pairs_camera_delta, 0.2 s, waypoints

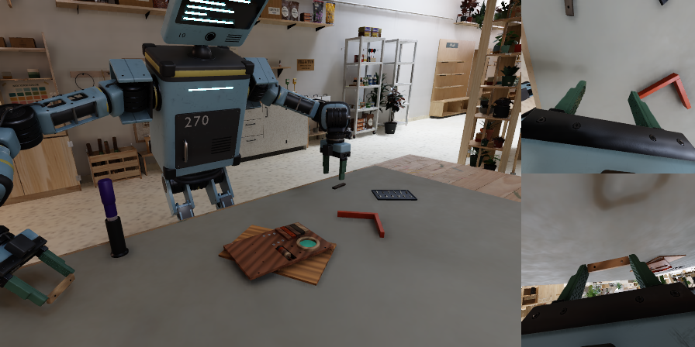R -422 227 598, 73 65 20, 3 -32 95, 71. L 273 0 1093, 4 95 32, 48 26 -83, 74. Base. Camera 472, -3 -95 -31

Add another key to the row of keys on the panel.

R: position x=+0 y=-4 z=+2 rotation rx=-0.2 ry=-0.2 rz=+0.2 grip=-11 | L: position x=+1 y=-1 z=+3 rotation rx=-0.5 ry=-0.1 rz=+0.5 | base forward=-54 left=+42 turn_left=+0.0
